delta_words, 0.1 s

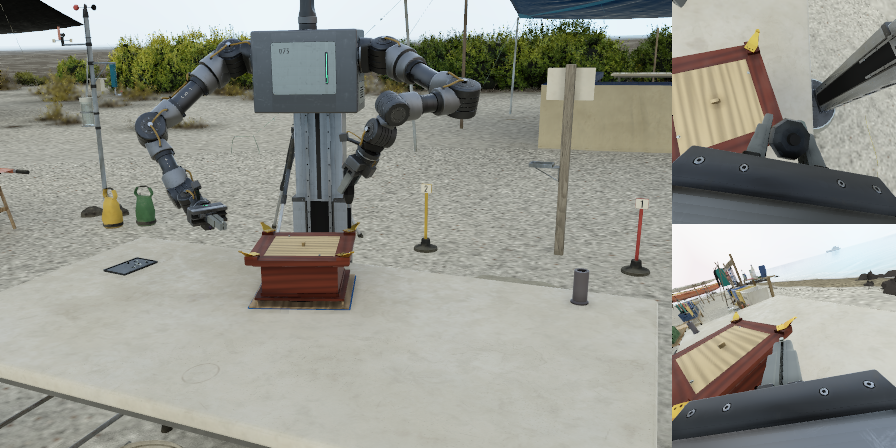R -340 498 1883, 56 16 -81, -82 0 -57, 2. L 20 414 1974, -47 81 33, 57 0 82, 31. Base. Camera 698, -1 26 97, 100 2 0

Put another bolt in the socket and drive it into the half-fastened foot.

R right 0 tipaway 0 close 2 L up 5 away 1 tipaway 0 close 31
